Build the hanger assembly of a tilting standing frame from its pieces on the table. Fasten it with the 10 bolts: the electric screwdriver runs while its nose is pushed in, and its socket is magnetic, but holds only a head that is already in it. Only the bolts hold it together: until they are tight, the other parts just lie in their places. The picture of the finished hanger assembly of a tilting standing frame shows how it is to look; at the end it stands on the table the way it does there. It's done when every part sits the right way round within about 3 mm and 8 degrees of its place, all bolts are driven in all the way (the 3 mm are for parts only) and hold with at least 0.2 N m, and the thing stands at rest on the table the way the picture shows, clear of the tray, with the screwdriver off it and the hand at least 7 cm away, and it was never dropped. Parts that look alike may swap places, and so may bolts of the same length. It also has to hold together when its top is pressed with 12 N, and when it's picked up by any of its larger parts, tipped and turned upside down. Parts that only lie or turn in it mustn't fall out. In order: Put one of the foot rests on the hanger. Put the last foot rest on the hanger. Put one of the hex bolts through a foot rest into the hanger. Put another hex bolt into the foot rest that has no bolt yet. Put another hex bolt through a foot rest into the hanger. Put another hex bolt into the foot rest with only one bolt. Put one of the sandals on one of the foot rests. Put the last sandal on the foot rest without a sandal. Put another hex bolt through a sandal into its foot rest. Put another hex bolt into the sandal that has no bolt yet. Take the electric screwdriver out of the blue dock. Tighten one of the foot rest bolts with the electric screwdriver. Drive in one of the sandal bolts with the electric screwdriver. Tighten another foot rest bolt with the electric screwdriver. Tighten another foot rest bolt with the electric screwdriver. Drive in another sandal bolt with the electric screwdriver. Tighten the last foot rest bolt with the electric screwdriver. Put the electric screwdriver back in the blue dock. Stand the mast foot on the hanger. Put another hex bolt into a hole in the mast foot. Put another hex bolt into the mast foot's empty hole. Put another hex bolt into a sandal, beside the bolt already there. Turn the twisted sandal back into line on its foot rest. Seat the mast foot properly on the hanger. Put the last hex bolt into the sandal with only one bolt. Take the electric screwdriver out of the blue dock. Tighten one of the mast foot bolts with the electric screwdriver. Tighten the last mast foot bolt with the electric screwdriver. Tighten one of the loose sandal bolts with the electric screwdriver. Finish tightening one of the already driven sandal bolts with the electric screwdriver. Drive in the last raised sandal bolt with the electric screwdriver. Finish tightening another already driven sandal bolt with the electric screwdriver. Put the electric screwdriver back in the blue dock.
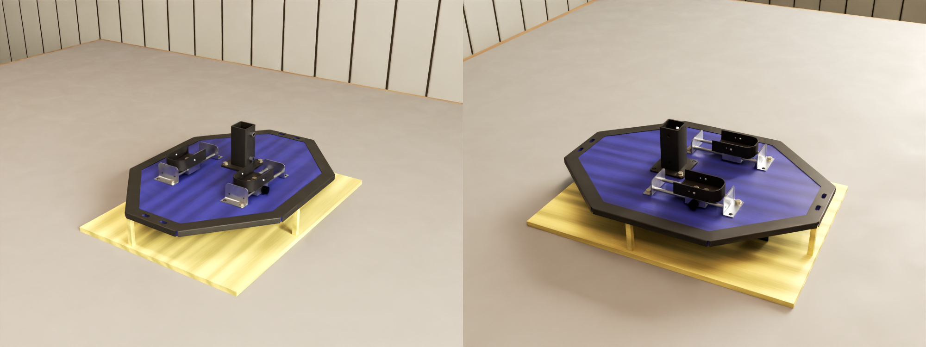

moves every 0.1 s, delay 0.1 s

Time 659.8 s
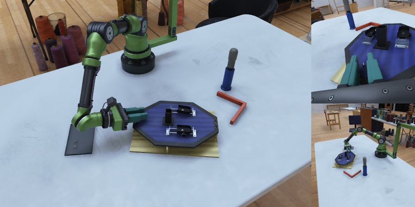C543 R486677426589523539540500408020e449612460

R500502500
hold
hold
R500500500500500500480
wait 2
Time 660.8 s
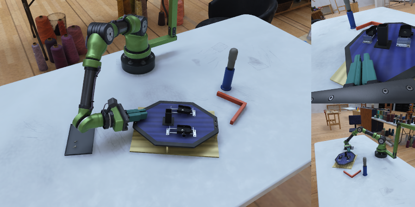C543 R486677426589523540541500409006e449613460

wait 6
R500499500
R500493500
R501483500
R501475501
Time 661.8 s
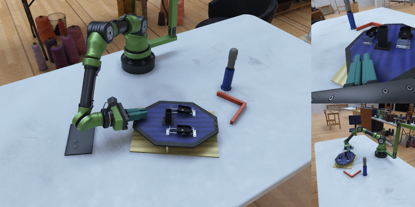C543 R486675426589523540541500409006e449612460

R500471501
R500468500500500501500
R502467499499500502500
R508470496497503507500
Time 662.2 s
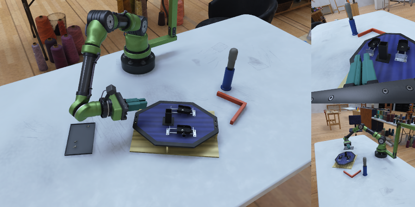C543 R487662426589524539541500409006e449604464

R515476493494506515500
R520487492492508521500
R521499492491509525500
R520505491492510526500
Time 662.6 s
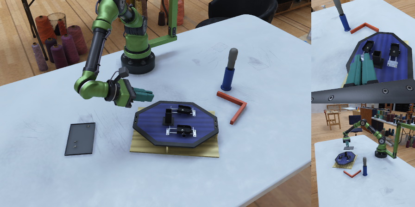C543 R494654423583548528532500405006e460589471

R519505490493510527500
R519505491493510527500
R520504492494510528500
R519504492496511528500
